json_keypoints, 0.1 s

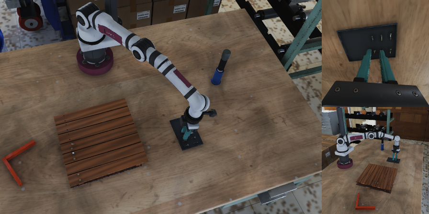R 497 266 28, -1 -7 -100, 98 -18 0, 21. Camera 1003 -117 1210, -47 24 -85, 32 94 8
{"arm": {"points": [499.1, 274.0, 147.4, 477.1, 269.6, 27.7, 517.6, 262.1, 27.6]}}

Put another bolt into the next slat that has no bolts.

{"arm": {"points": [499.6, 273.8, 147.8, 477.4, 269.5, 28.2, 517.9, 262.1, 28.0]}}
